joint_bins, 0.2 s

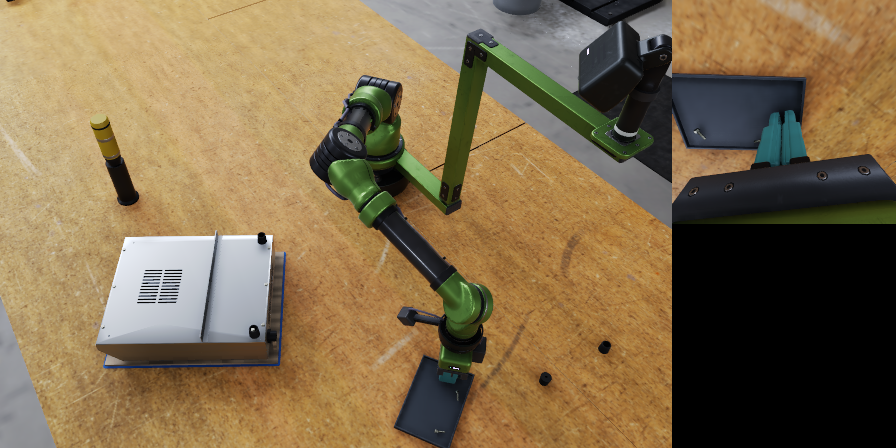R joints -35 69 63 75 -86 85 -58, 193 489 16, 0 0 -100, -72 -69 0, 5. Camera 634 804 997, -36 -55 -75, -83 56 -1

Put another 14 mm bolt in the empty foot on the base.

129 126 130 128 127 132 126 0
